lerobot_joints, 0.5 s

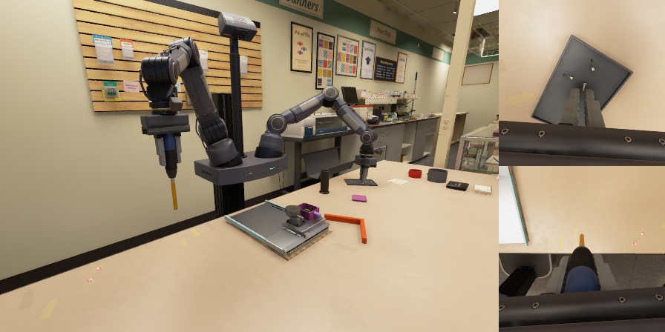R joints 19 17 -20 82 -11 70 -40, 392 -510 1042, -1 0 -100, 10 -100 0, 32. L joints 52 48 21 83 -43 48 -124, 436 487 787, -3 -4 -100, 91 -41 -1, 8. Torso joints 530. Base. Camera 997 -693 1163, -78 58 -24, 60 80 -4
{"right_j1.pos": 18.7, "right_j2.pos": 16.7, "right_j3.pos": -20.4, "right_j4.pos": 82.4, "right_j5.pos": -11.0, "right_j6.pos": 70.0, "right_j7.pos": -40.5, "right_grip.pos": 29, "left_j1.pos": 51.8, "left_j2.pos": 48.0, "left_j3.pos": 21.3, "left_j4.pos": 83.3, "left_j5.pos": -42.6, "left_j6.pos": 48.2, "left_j7.pos": -123.9, "left_grip.pos": 7, "t1.pos": 529.9, "forward.pos": 0.0, "left.pos": 0.0, "turn_left.pos": 0.0}

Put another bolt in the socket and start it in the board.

{"right_j1.pos": 18.6, "right_j2.pos": 16.4, "right_j3.pos": -20.4, "right_j4.pos": 82.7, "right_j5.pos": -11.1, "right_j6.pos": 69.7, "right_j7.pos": -40.4, "right_grip.pos": 20, "left_j1.pos": 51.5, "left_j2.pos": 49.5, "left_j3.pos": 20.7, "left_j4.pos": 82.5, "left_j5.pos": -43.1, "left_j6.pos": 47.4, "left_j7.pos": -123.7, "left_grip.pos": 8, "t1.pos": 530.0, "forward.pos": -0.1, "left.pos": 0.1, "turn_left.pos": 0.0}
